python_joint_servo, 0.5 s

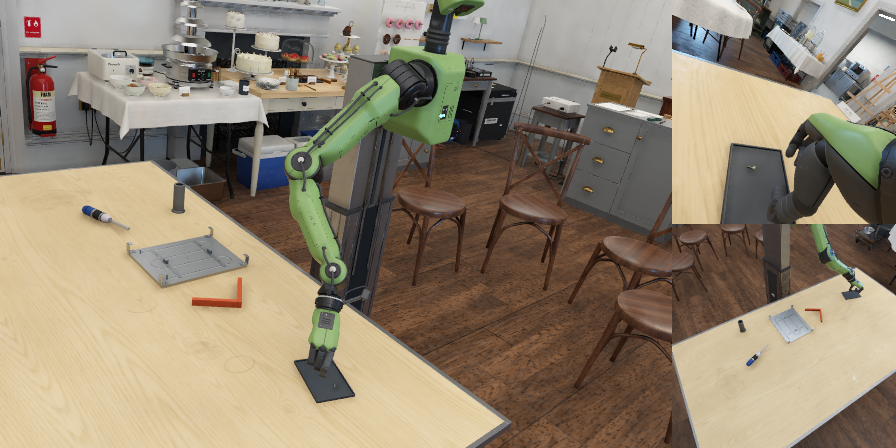R joints -26 48 74 -32 83, 284 -592 802, 5 -8 -100, 57 -82 9, 26, tips 16 15 109, 17 69 108, 7 43 74, -10 40 66. Torso joints 843. Base. Camera 926 -1499 1657, -55 73 -40, 75 64 15
arm.servo_j([-0.454, 0.835, 1.289, -0.559, 1.448])
arm.gripper.move(0.026)
arm.move_thumb(0.016, 0.015, 0.109)
arm.move_index(0.017, 0.069, 0.108)
arm.move_middle(0.007, 0.043, 0.074)
arm.move_ring(-0.010, 0.040, 0.066)
torso.move(0.843)
base.move(0.000, 0.000, 0.000)

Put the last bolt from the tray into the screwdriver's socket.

arm.servo_j([-0.452, 0.833, 1.289, -0.561, 1.446])
arm.gripper.move(0.006)
arm.move_thumb(0.017, 0.032, 0.107)
arm.move_index(0.018, 0.061, 0.108)
arm.move_middle(0.007, 0.044, 0.074)
